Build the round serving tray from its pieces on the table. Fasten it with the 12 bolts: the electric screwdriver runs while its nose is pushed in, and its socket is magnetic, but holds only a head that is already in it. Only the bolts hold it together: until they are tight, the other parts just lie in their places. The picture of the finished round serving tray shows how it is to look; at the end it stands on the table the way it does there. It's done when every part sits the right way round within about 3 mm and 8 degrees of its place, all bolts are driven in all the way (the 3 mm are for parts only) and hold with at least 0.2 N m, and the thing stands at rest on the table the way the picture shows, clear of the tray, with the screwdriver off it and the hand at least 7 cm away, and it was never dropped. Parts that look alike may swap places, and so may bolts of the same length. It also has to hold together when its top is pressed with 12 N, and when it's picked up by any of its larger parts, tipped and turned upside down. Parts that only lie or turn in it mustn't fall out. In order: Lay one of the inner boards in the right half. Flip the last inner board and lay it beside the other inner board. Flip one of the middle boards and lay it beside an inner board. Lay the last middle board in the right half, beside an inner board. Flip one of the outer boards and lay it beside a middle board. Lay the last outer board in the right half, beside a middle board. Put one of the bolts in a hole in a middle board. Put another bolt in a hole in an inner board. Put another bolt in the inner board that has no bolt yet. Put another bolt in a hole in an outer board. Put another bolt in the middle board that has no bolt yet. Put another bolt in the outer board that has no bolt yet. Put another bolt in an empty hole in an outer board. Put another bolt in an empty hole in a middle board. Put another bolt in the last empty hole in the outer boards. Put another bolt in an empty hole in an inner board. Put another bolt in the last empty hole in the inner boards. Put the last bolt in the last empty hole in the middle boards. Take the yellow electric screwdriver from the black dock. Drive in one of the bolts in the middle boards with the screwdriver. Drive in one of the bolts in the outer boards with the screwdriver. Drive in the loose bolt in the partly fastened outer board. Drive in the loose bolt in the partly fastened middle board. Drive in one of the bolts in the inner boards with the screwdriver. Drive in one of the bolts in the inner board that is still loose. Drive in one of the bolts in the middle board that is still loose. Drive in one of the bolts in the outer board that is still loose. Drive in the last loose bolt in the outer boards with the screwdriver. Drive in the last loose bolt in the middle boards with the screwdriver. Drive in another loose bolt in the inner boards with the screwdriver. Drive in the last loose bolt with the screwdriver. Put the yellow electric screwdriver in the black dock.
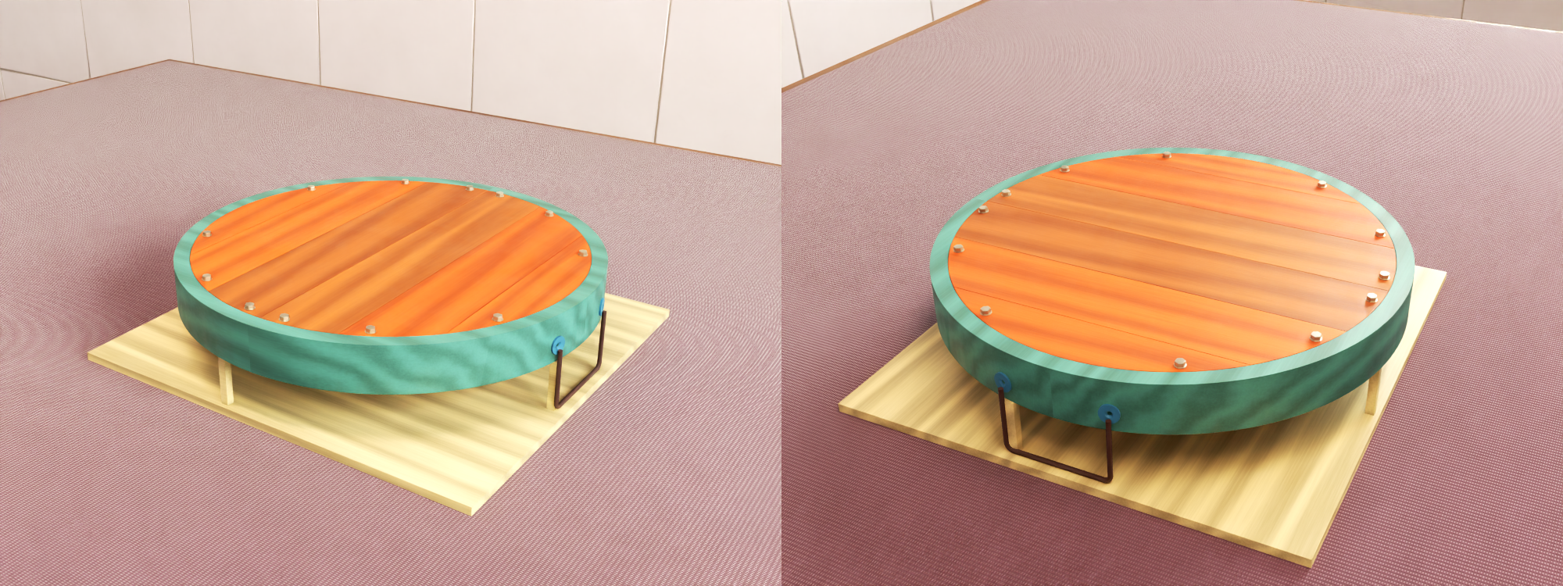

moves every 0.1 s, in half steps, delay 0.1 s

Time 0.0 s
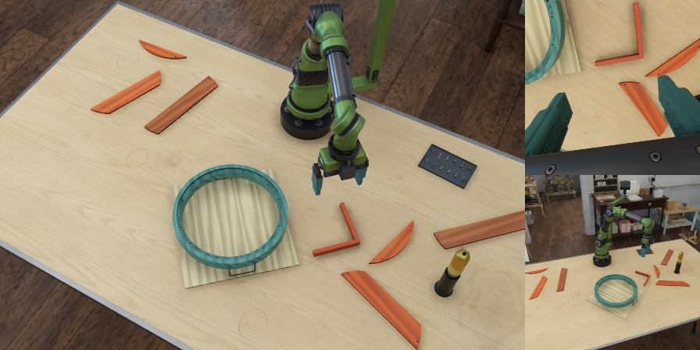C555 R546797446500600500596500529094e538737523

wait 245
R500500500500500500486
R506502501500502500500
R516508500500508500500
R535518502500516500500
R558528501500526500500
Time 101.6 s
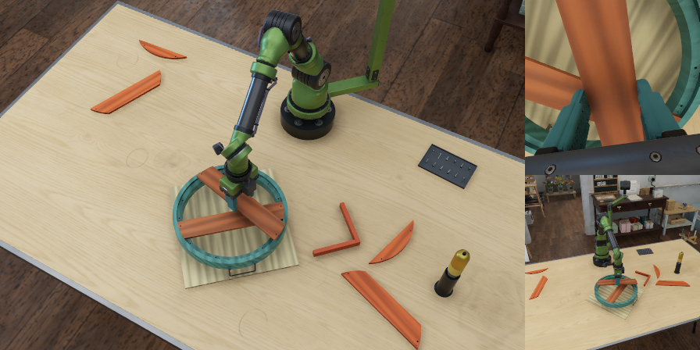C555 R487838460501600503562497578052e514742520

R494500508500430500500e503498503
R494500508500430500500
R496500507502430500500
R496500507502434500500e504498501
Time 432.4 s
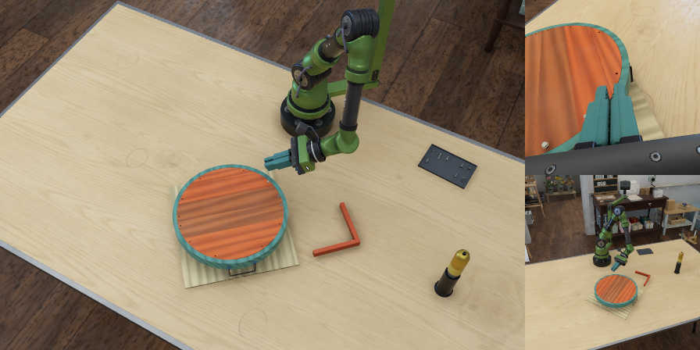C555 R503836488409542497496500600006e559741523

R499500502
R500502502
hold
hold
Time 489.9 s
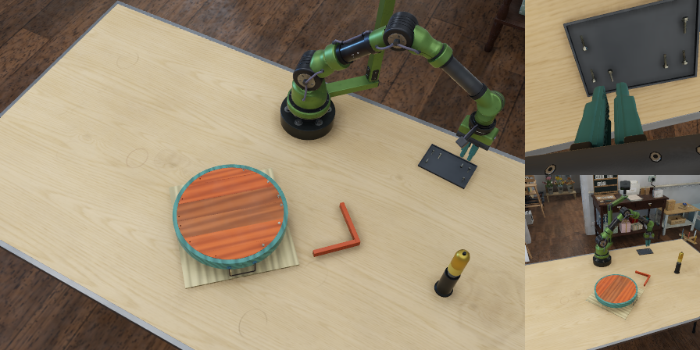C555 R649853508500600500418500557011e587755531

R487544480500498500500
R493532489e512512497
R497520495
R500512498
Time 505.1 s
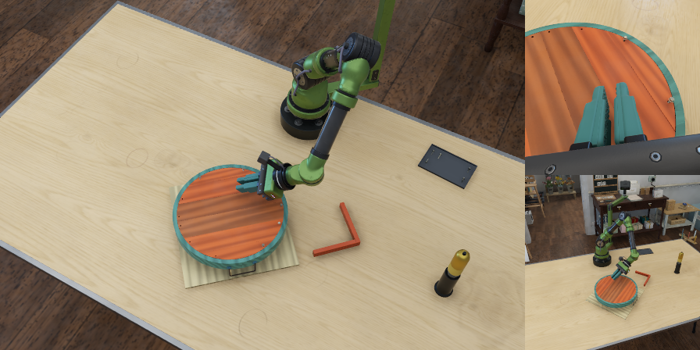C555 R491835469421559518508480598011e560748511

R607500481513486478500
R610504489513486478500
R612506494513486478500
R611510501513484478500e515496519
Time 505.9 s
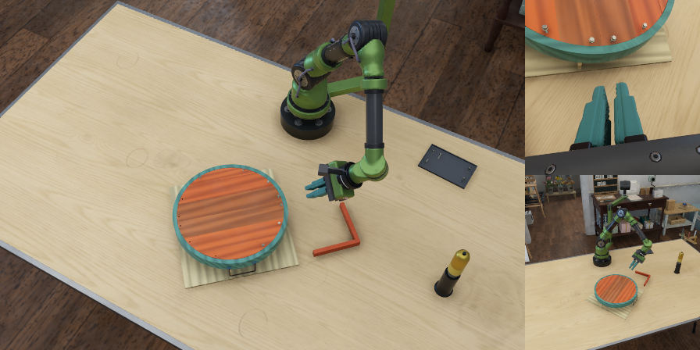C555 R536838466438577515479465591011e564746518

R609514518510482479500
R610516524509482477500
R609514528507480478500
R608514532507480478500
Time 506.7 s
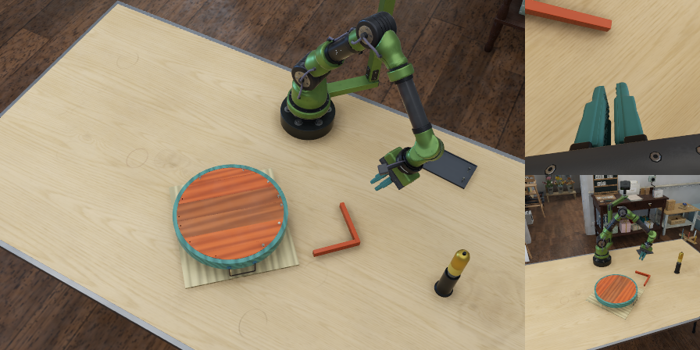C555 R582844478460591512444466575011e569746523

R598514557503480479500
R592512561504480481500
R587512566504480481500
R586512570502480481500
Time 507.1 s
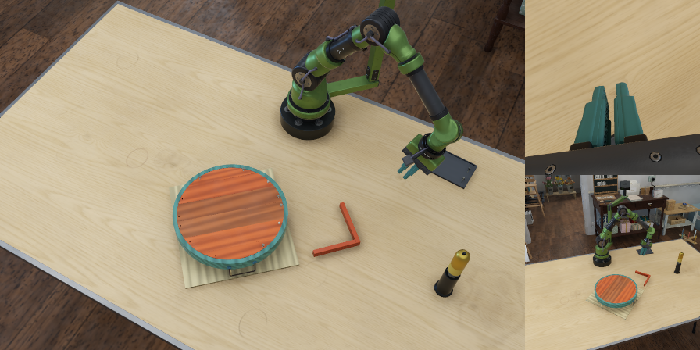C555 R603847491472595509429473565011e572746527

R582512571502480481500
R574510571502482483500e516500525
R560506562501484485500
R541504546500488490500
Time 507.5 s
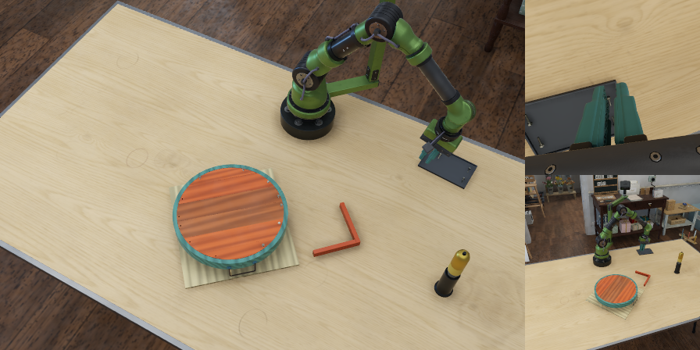C555 R620849506483598508418482553011e575746531

R523504528501494494500
hold
R502500501
hold
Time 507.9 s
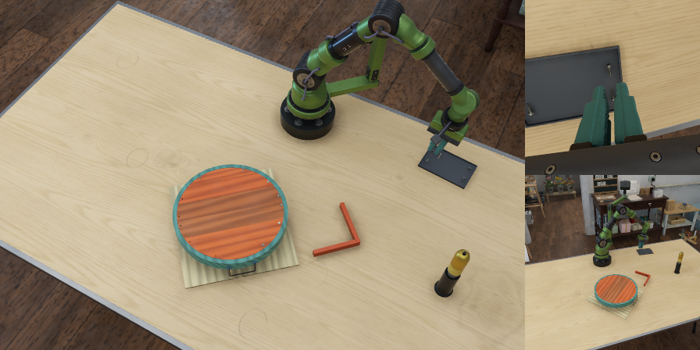C555 R626850513488599507414486549011e576746534

hold
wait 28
R498504499
R495512495
R489522490
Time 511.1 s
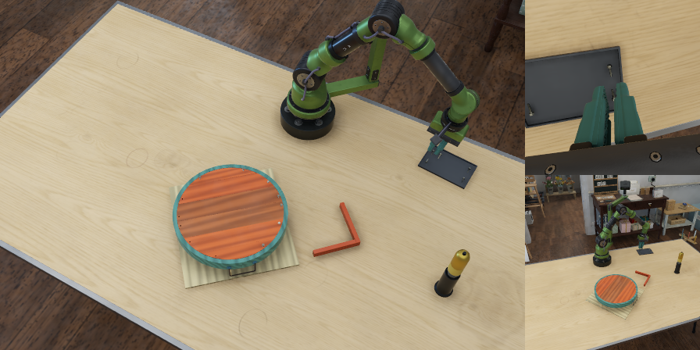C555 R626851513488599507414486549011e576746534

R482536484
R481542482
R487536487
R492526494
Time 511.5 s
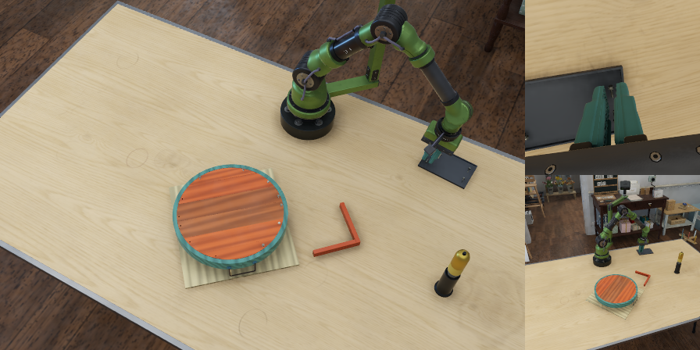C555 R622859509488599507414486549011e578749530

R497518497
R500512498
R502508500
R502506500
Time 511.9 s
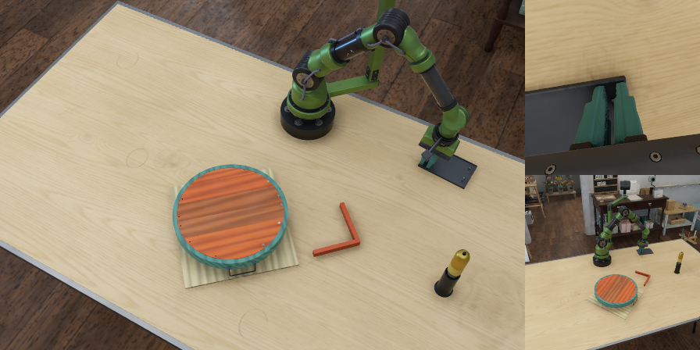C555 R622862509488599507414486549011e580750529

R500504500
hold
hold
R498502500500500500489
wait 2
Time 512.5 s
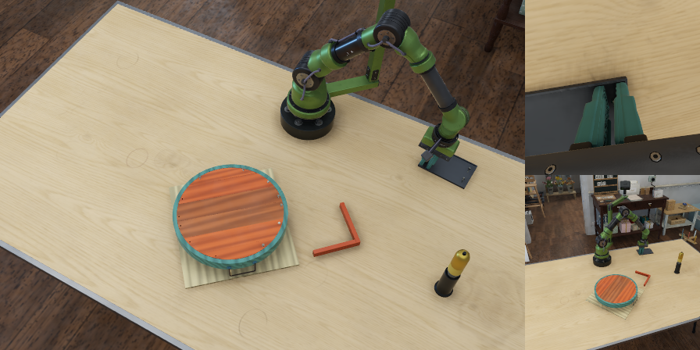C555 R622862508488599507414486549011e580750529

hold
R500502500
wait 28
R500492500
R500480498
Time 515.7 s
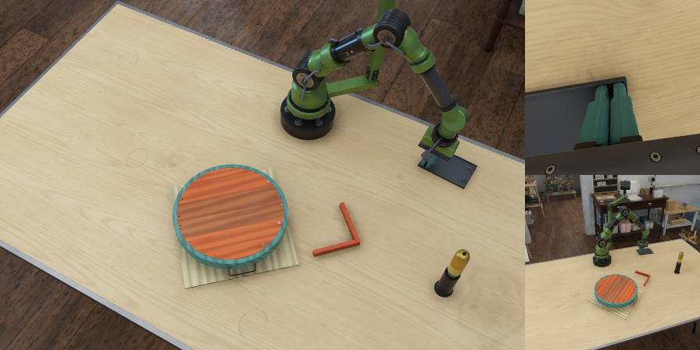C555 R622862509488599507414486549006e579750529

R491474488499502502500
R477474472497504507500
R458478452494506512500
R440480436493510514500
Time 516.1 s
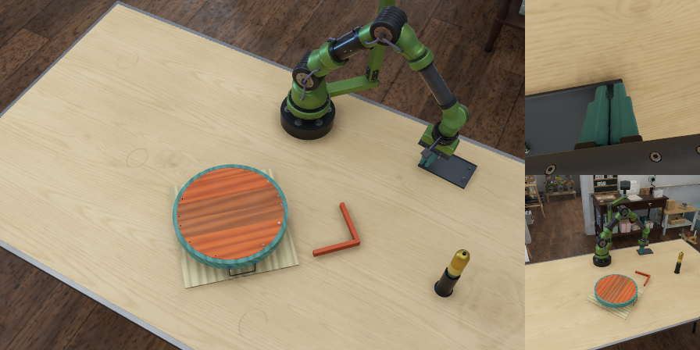C555 R619858506486599506415485550006e577748530

R428480430491512516500
R420482430490512517500
R417482433490512517500e487494499
R413480434490512517500
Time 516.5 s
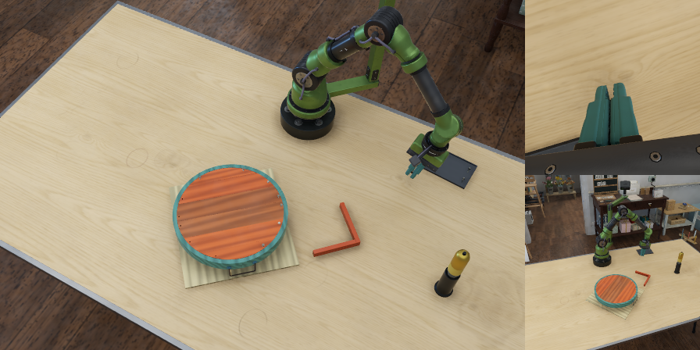C555 R605854492476597502421479558006e574746528

R410480441488510519500
R405482446488512519500
R404482450488512517500
R401482453488512517500
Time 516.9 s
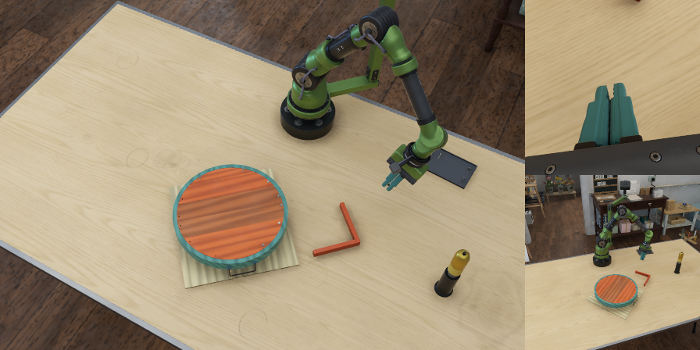C555 R586849479463593496429475566006e570745527

R400482458486510518500
R399482462486512518500
R398480468486512518500
R396478475486510518500
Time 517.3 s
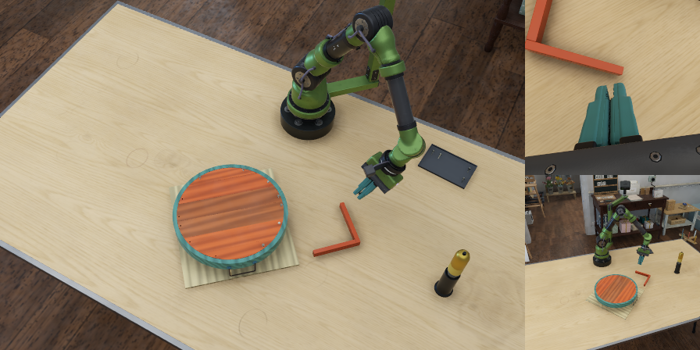C555 R562845468450586491440474576006e565743526

R393478480484510518500e487492507
R393478482484510518500
R394480484483510516500
R392480486483510516500
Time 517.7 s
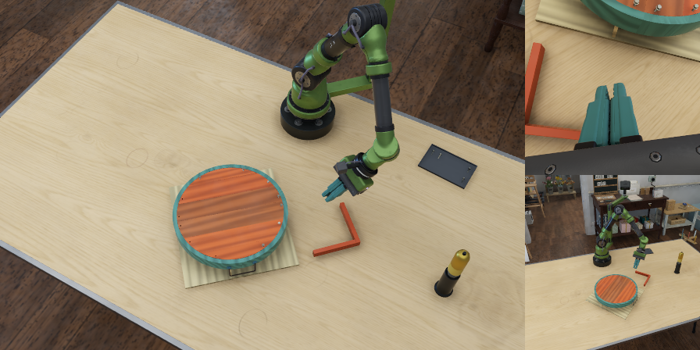C555 R539840464439578485449476583006e562741527

R394480488483510516500
R397480489483508516500
R396482494483508516500
R395486498483508516500e506506488
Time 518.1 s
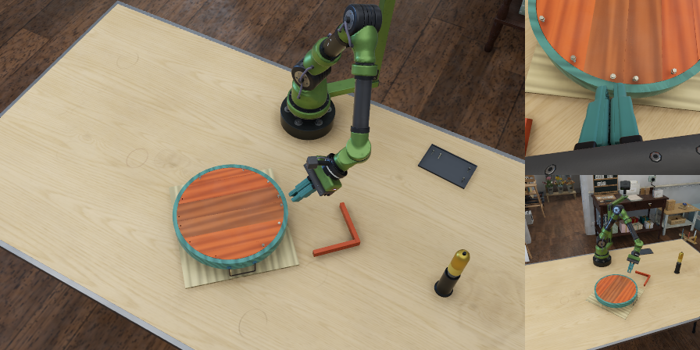C555 R516836461430568481458481589006e560741525

R394490502483508516500
R393492507483508516500
R392496513483506514500
R395500516483506514500
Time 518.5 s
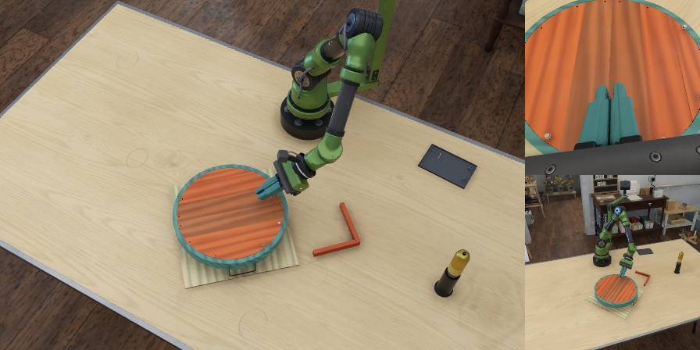C555 R496834462422559478464487593006e561743522

R396500520483506514500
R396502522483506514500
R411504523484504512500
R431504520488502509500
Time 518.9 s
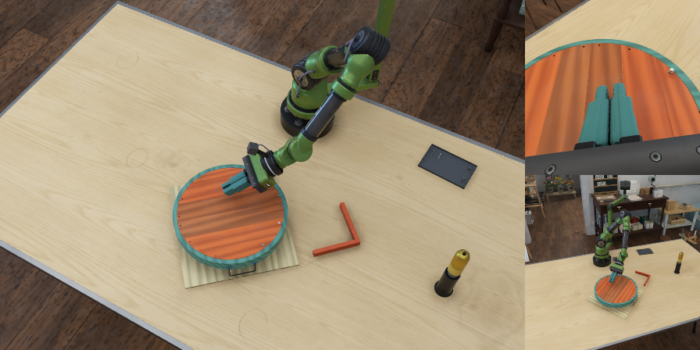C555 R473834466416547475469495595006e565751511

R456504512491502504500
R477504507
R490502502
R494500501500500502500
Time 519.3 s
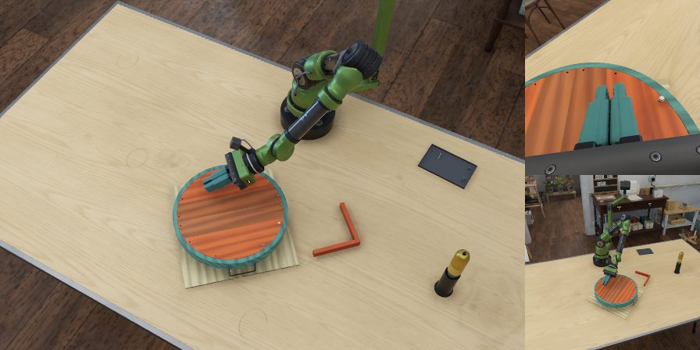C555 R463835469413542474471500596006e560753505

hold
R498500500
hold
hold
hold
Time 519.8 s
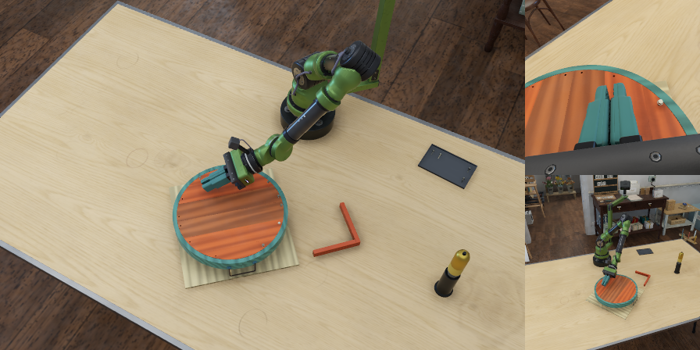C555 R462835469413542474471500596006e559753504

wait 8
R498500500
R489502498
R476504493
R458504489
R445506484
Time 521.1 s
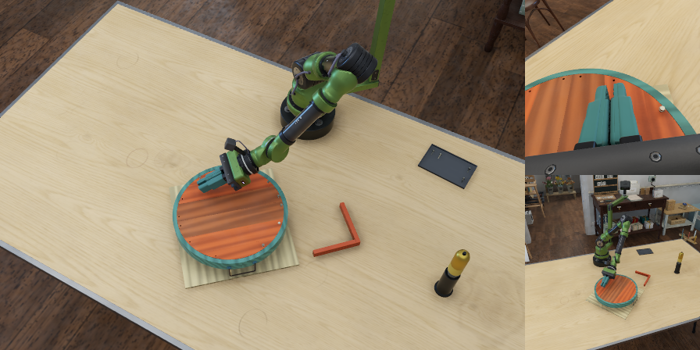C555 R457836468413542474471500596006e555754501

R441506483
R445506486
R463510490
R483516496
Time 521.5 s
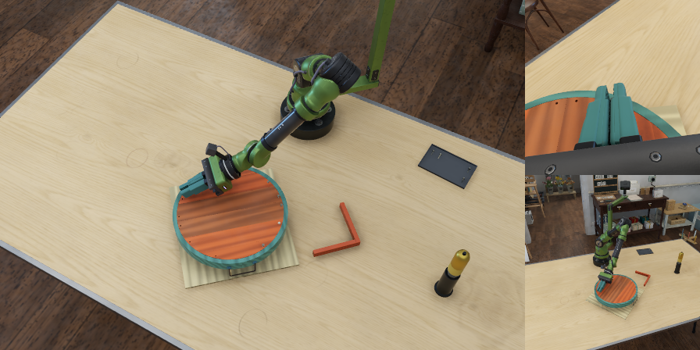C555 R446838465413542474471500596006e546756496

R496512499
R500508500
R500506500
R498504499
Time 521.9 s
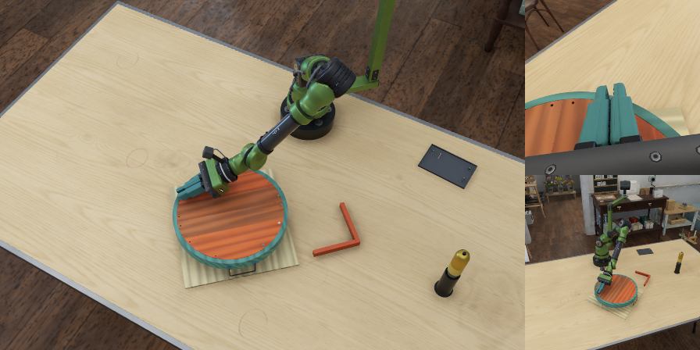C555 R445840464413542474471500596006e544757495

R498502499
R498502499
R500502500
R500502500
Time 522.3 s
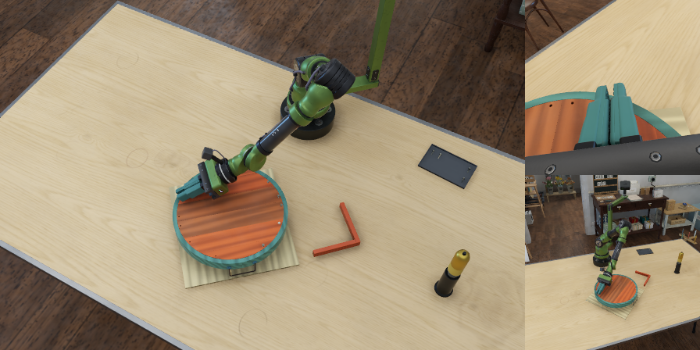C555 R445840464413542474471500596006e544758494

R500502500
hold
hold
hold
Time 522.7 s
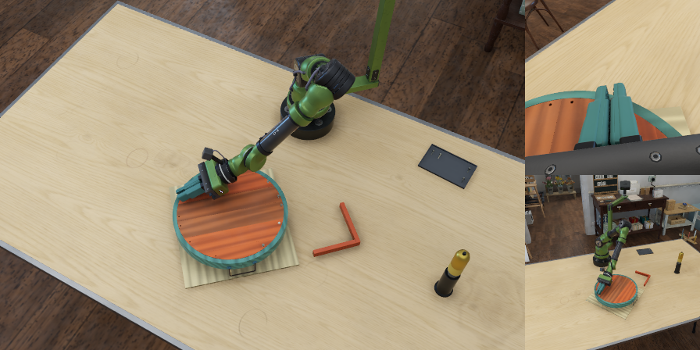C555 R445840464413542474471500596006e544758494

hold
hold
hold
hold
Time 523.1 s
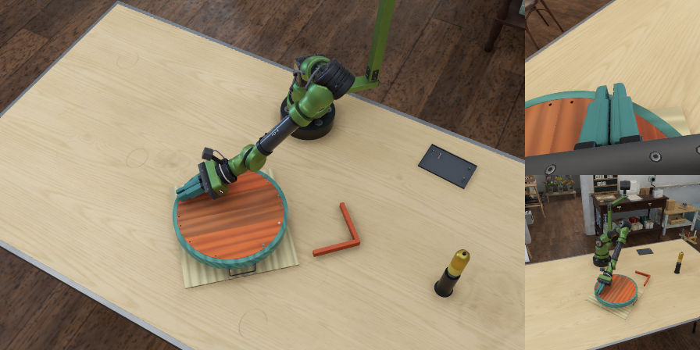C555 R445840464413542474471500596006e544758494

hold
hold
hold
hold
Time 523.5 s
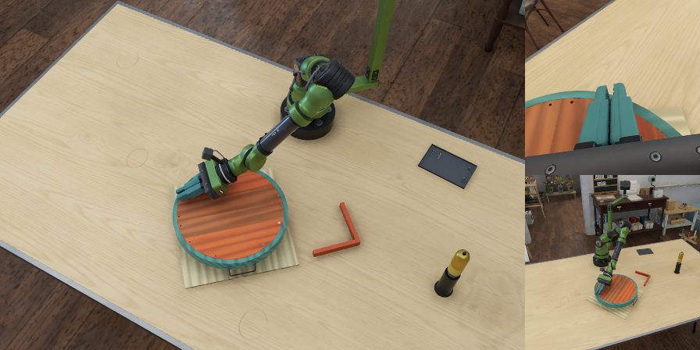C555 R445840464413542474471500596006e544758494

hold
hold
hold
hold
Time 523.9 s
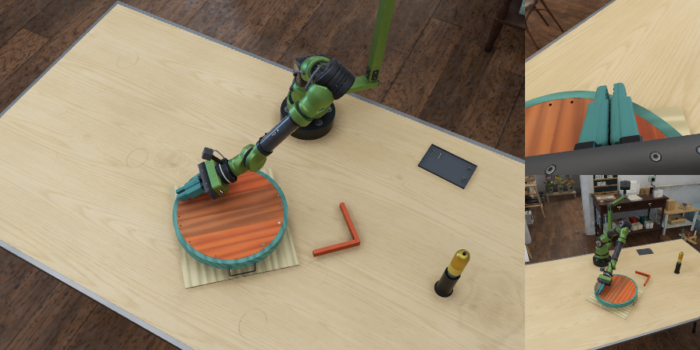C555 R445840464413542474471500596006e544758494

hold
hold
hold
hold
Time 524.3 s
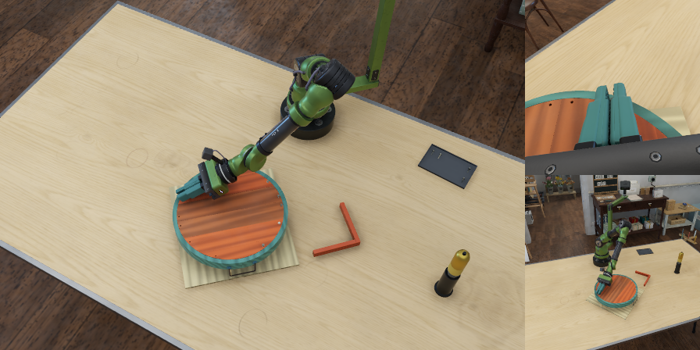C555 R445840464413542474471500596006e544758494

hold
hold
R500500500500500500514
R500500500500500500506
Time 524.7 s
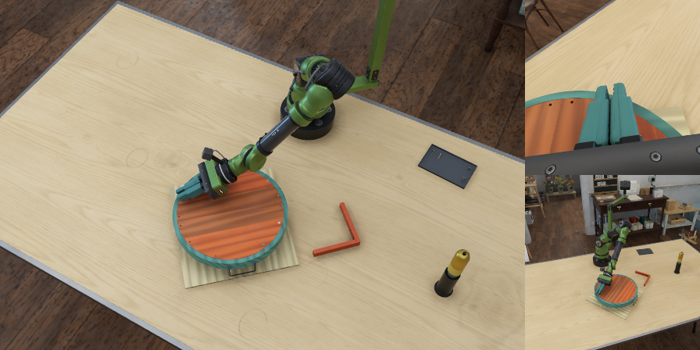C555 R445840464413542474471500596006e544758494

hold
hold
hold
R502494500
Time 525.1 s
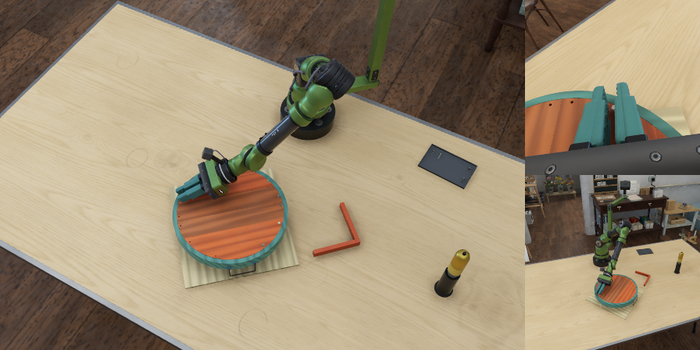C555 R445840464413542474471500596012e544758494

R504482499
R518478496497502497500
R537482489492504492500
R561486482487508487500
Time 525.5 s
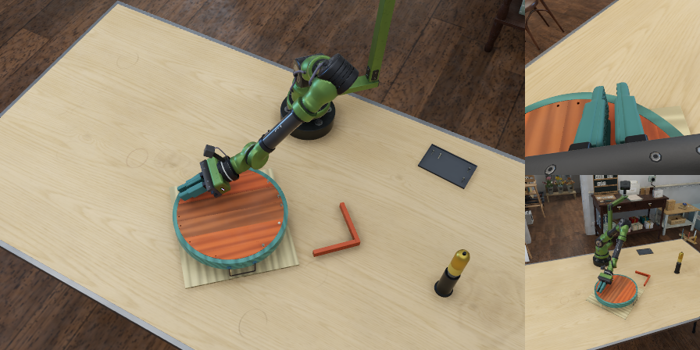C555 R448837464414543474472502596012e546756497

R581490479481512482500e575494530
R597494477479514478500e567486542
R602496480478516476500e534468556
R603498484478518476500
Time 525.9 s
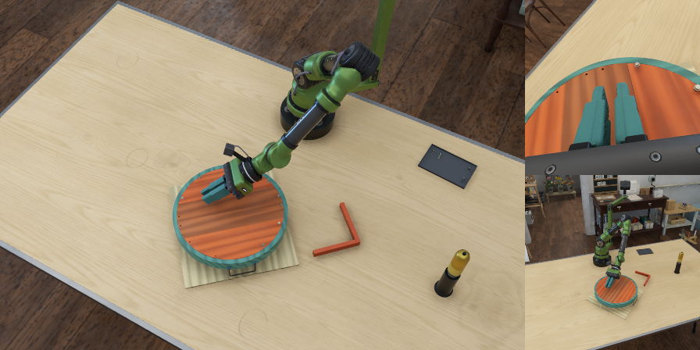C555 R468835459419552475484521596012e560751507

R606500488478518474500
R607500493478520474500
R606500498478522474500
R607502502477524472500
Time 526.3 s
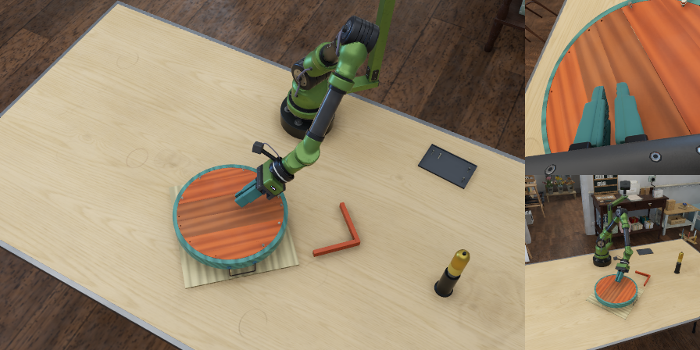C555 R488835458425562476500536593012e558744517

R608502506477526472500
R609502509479528472500
R609502511479528472500
R608506516481532472500
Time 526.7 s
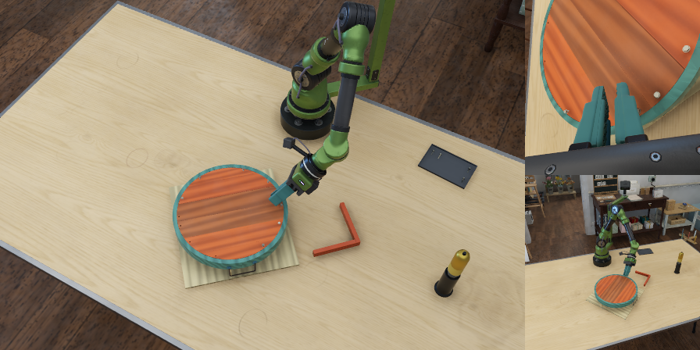C555 R514835459436573478528549582012e557739527

R609510518483534469500
R609514520483536469500
R607516518483538471500
R606518514483538471500
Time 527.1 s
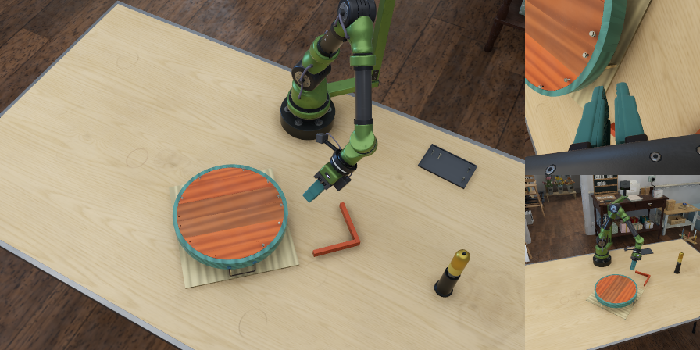C555 R535838463447583482554550567012e557738530

R608518514484538469500
R608516514484538469500
R610514513485538471500
R610514515485536473500
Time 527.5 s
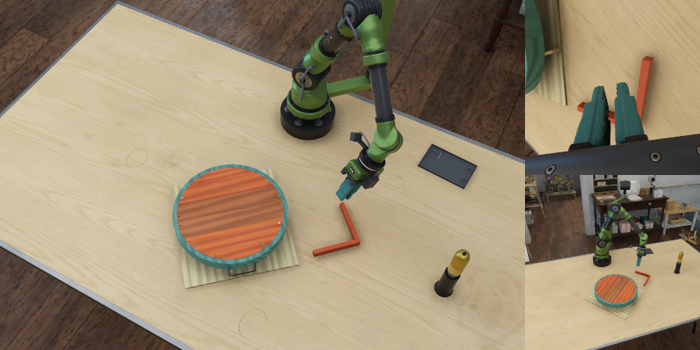C555 R558841466461591485580541543012e560739531

R613514517487536472500
R611512519492536473500
R609512520494536475500
R608512524496536474500
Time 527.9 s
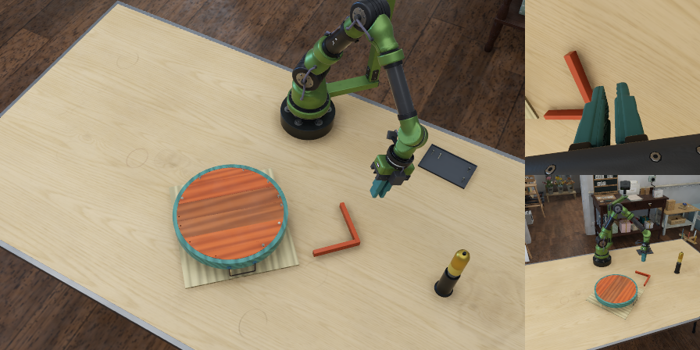C555 R582844470475596486595527516012e565741532

R605514527496534476500
R603512529499532478500e535516510
R602512532499532478500
R602510532499532478500e526514504
